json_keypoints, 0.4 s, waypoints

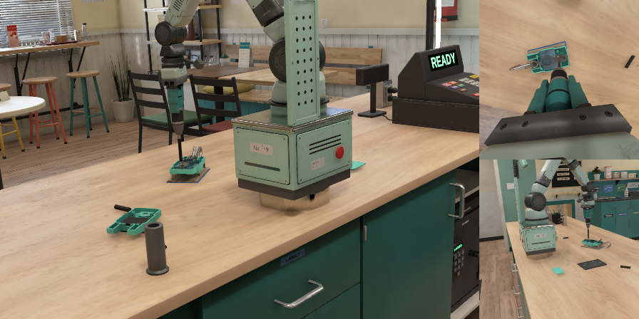R 410 47 228, 0 0 -100, -50 86 0, 37. Camera -1038 1251 552, 68 -69 -26, -72 -69 -5
{"arm": {"points": [410.1, 46.9, 347.7, 424.4, 22.2, 227.7, 395.9, 71.1, 227.6]}}

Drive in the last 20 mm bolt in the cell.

{"arm": {"points": [412.0, 45.3, 347.6, 416.5, 36.7, 227.6, 406.4, 54.0, 227.6]}}
